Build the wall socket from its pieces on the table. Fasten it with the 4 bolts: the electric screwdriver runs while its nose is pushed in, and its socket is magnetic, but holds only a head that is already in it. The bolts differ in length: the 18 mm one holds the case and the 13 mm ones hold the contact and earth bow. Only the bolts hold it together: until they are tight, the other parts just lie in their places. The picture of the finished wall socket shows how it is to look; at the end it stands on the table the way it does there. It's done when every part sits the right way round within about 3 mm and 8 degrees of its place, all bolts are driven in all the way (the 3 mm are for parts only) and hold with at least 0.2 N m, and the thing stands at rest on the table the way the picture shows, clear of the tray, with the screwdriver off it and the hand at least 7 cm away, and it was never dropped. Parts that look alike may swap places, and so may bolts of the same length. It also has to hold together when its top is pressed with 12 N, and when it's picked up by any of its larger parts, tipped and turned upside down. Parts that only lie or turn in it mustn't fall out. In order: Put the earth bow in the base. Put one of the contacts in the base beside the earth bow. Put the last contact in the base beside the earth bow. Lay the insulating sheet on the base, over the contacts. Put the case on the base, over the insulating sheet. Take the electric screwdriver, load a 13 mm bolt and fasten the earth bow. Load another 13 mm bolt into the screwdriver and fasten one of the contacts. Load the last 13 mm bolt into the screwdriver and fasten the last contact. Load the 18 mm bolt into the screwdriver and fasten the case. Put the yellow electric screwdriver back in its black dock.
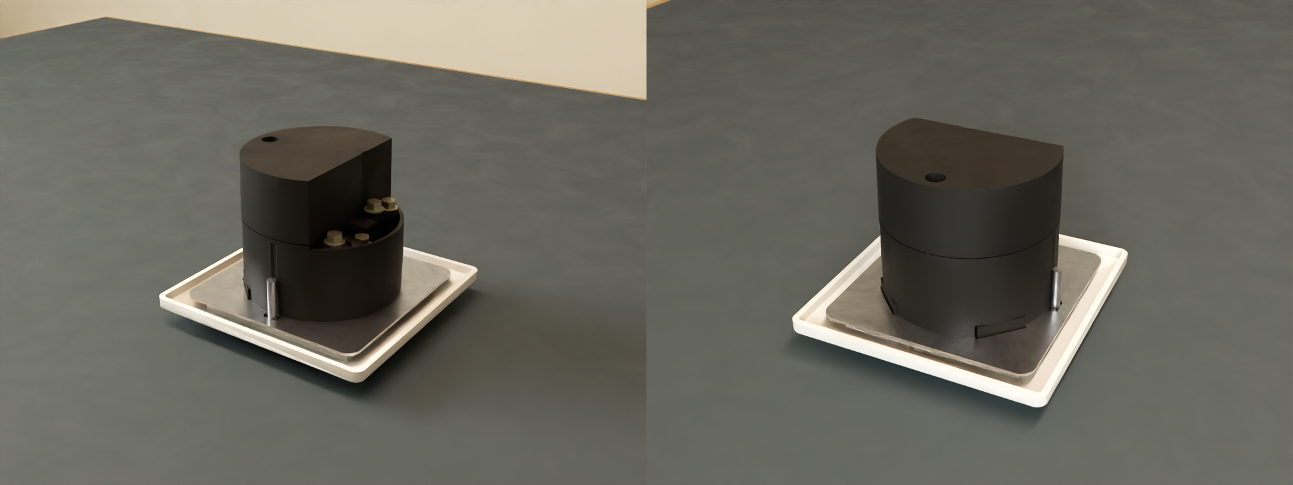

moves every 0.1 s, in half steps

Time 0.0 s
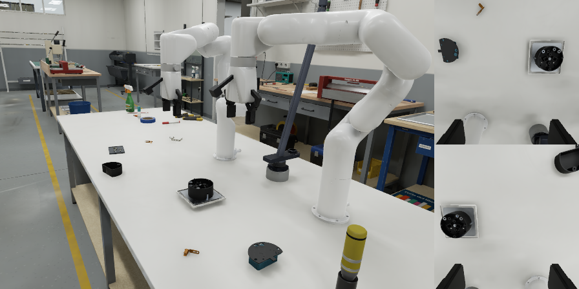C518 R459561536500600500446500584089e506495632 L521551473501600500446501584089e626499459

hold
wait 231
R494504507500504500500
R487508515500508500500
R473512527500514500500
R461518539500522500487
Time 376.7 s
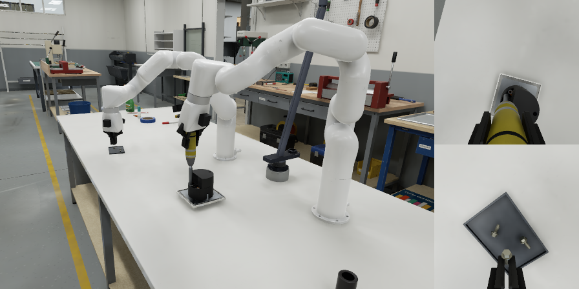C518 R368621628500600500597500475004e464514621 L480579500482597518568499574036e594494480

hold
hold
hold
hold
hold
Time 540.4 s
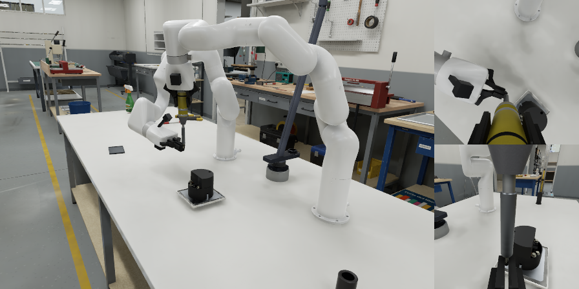C518 R468594534580521443442500418004e479504609 L471549532508596527597499477037e567504486

L500500500500526500500
L500502500500520500500
L500504500
L500504500
L500504500
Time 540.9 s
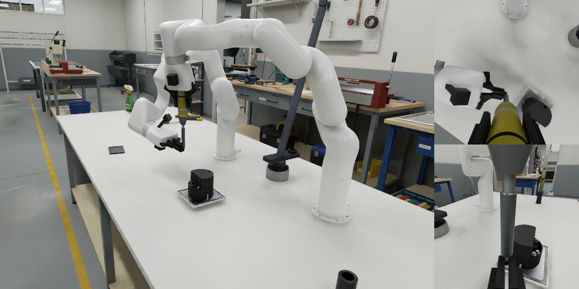C518 R468595534580521443442500418004e479504609 L471550532512596526593498464037e564506486

hold
hold
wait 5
Le498500487
hold
hold
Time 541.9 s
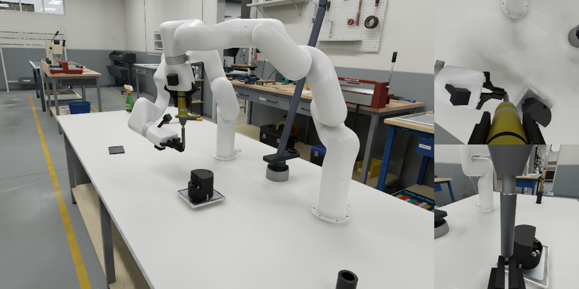C518 R468595534580521443442500418004e479504609 L471550532512596526593498464037e564506485

hold
L500504500
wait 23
R500498500498500499514
R500498500498500499508
hold
hold
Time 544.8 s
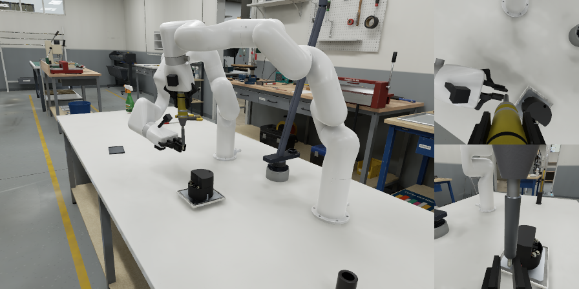C518 R469595534580521443442499418014e479504609 L471550532511596525593498464037e564506485

R498500501
R491498508
R483496514 L500500500502500499500
R476494518 L501498498
R476496518 L499494496
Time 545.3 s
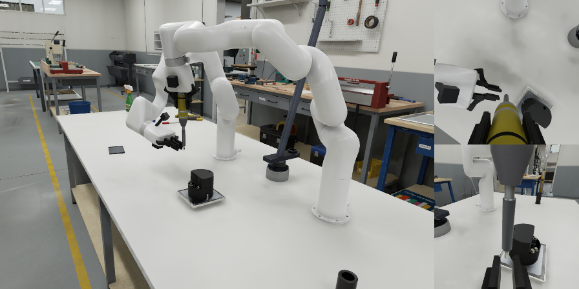C518 R465594537580521443442499418014e478504610 L471551532512596526593498464037e564506485

R479496515 L503494490
R482496511 L509500478
L517506457
L525508437499500502500
L532512420
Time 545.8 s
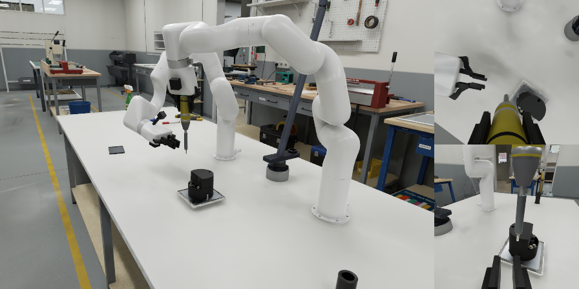C518 R462593539580521443442499418014e477505611 L475553521511596526593499464037e570502482

L537514413
L538514409498500501500
R500500500 L538516407
L533522426
L528536442
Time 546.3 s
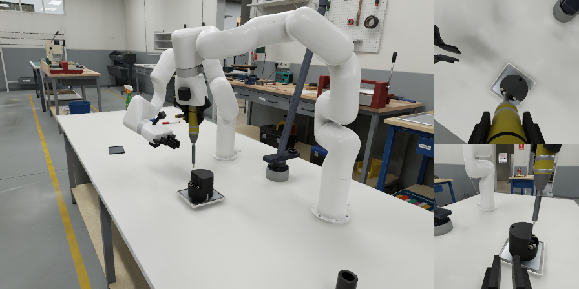C518 R462593539580521443442499418014e477505611 L484559499510596525593500464037e584496479

L517542463
L512544481
L506540493
L502532499
L499520502
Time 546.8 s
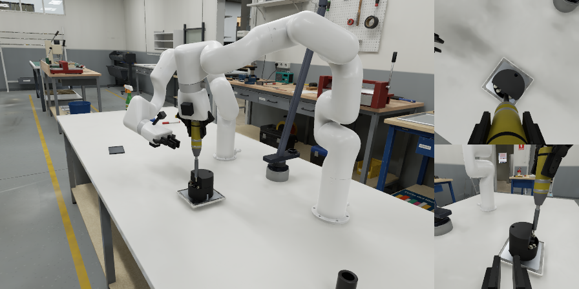C518 R462593539580521443442499418014e477505611 L487569496510596525593499464037e586496478

L499514502
hold
hold
hold
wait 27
L500500500
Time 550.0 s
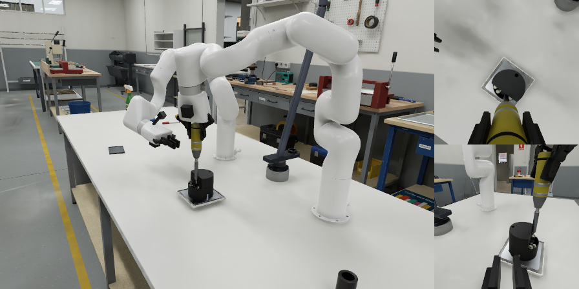C518 R462593539580521443442499418014e477505611 L487570496510596525593499464037e586496478

L498504499
L498504499
L499504498
hold
L499502498
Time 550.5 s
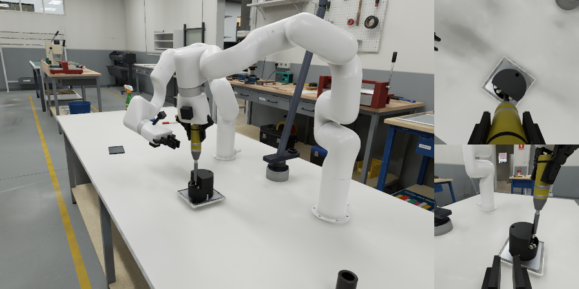C518 R462593539580521443442499418014e477505611 L486572496510596525593499464037e585496478

L501500498
L504500499
L504498501
L499498504
L497500503
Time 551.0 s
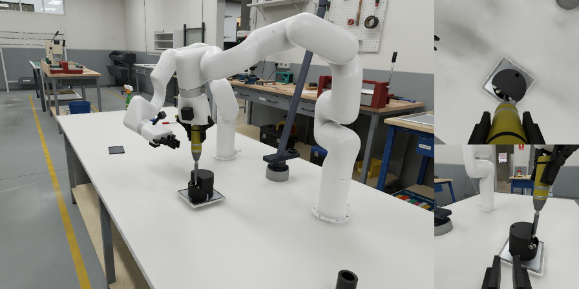C518 R462593539580521443442499418014e477505611 L487572496510596525593500464037e586496478

L498498499
L499500498
L501502498
hold
hold
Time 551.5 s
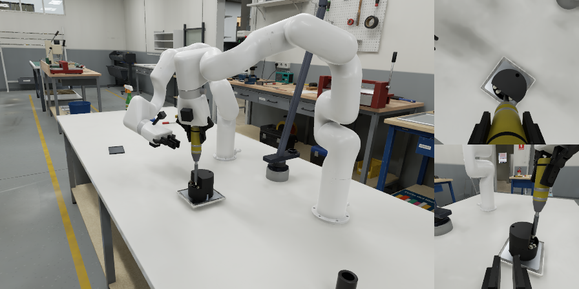C518 R462593539580521443442499418014e477505611 L486573496510596525593499464037e585496478

hold
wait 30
L500500500
L498504499
L500504500
L500504500
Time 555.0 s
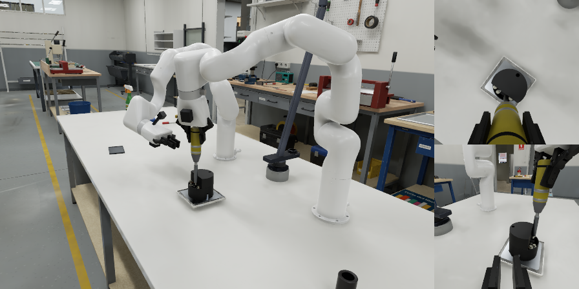C518 R462593539580521443442499418014e477505611 L486574496511596525593499464037e585496478

L500502500
L500502500
L498502499
L499502498
L501502498
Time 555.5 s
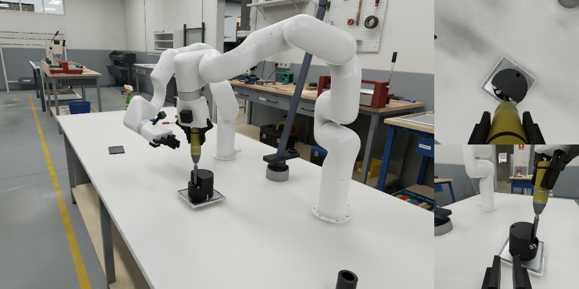C518 R462593539580521443442499418014e477505611 L486575496511596525593499464037e585496478

L506502500
L503502503
L498502506
L497504503
L498504499
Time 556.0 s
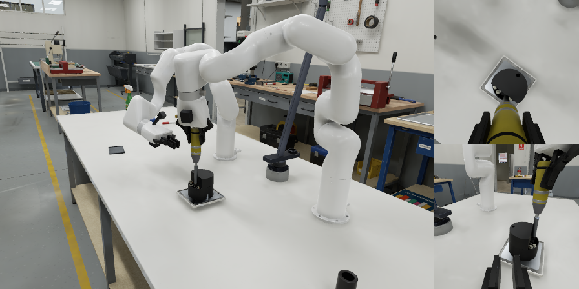C518 R462593539580521443442499418014e477505611 L486575496511596524593499464037e585496478

hold
L501504498
L500506500
L500508500
L500510500
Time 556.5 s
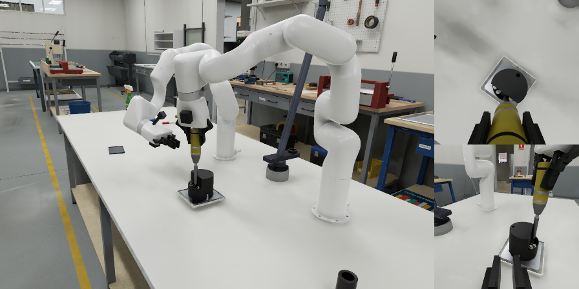C518 R462593539580521443442499418014e477505611 L486575496511596525593499464037e584496478

L502512501
L500514500
L500514500
hold
hold
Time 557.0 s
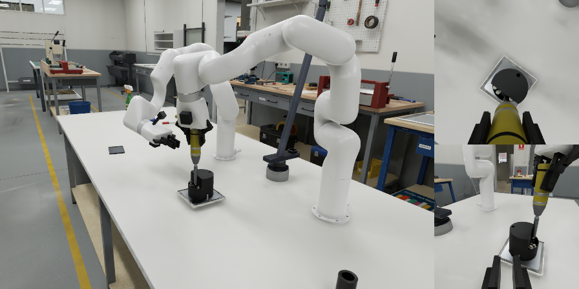C518 R462593539580521443442499418014e477505611 L486576496511596525593499464037e584496478

hold
hold
L502512501
hold
hold
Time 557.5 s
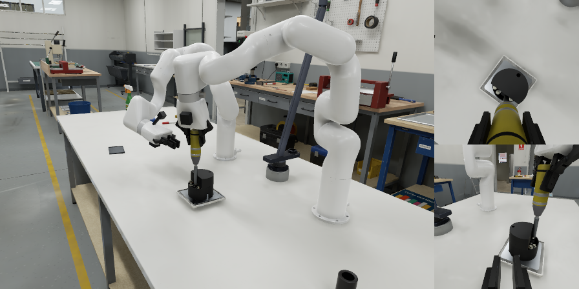C518 R462593539580521443442499418014e477505611 L486576496511596525593499464037e584496478

hold
L500512500
hold
L501512498
L502514499
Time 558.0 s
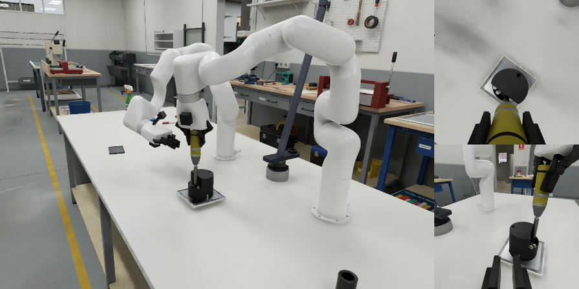C518 R462593539580521443442499418014e477505611 L486576496511596525593499464037e584496478

hold
hold
hold
L502514501
hold
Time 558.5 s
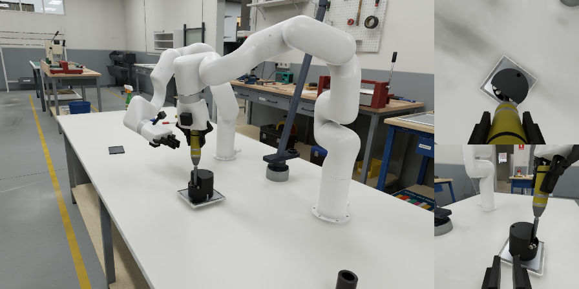C518 R462593539580521443442499418014e477505611 L486577496511596525593499464037e584496478

L502512501
hold
hold
hold
hold
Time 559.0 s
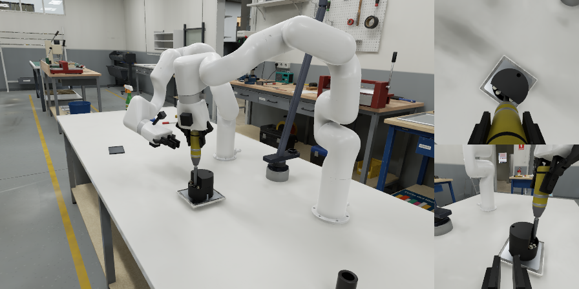C518 R462593539580521443442499418014e477505611 L486577496510596525593499464037e584496478

hold
L500510500
hold
hold
L502510501500500500500
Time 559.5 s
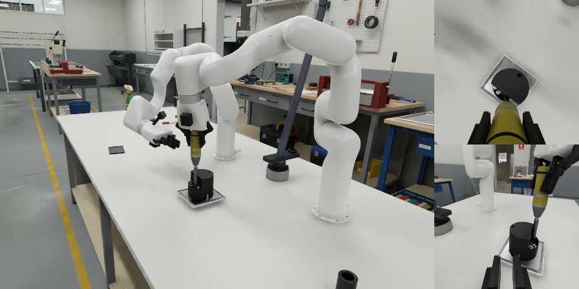C518 R462593539580521443442499418014e477505611 L486577496510596525593499465037e585496478

hold
hold
hold
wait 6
L502504499
L501500498
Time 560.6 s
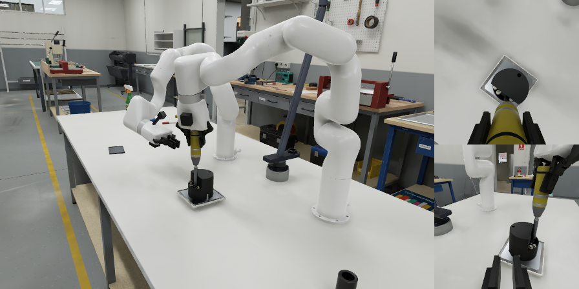C518 R462593539580521443442499418014e477505611 L486577496510596525593500464037e585496478

L501498498
L500498500
hold
hold
hold
